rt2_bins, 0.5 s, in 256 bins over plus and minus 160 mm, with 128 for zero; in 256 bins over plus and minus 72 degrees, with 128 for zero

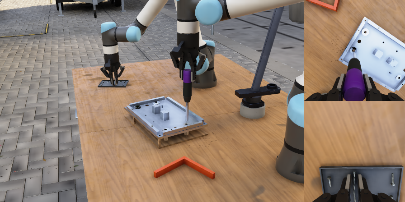R 502 -540 792, -3 1 -100, 93 -37 -3, 11. L 314 90 998, 0 0 -100, 70 -71 0, 31. Camera 708 1235 1393, -21 -90 -38, -97 24 -4

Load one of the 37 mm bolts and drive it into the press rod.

0 128 128 126 128 128 129 232 129 128 123 128 128 128 255
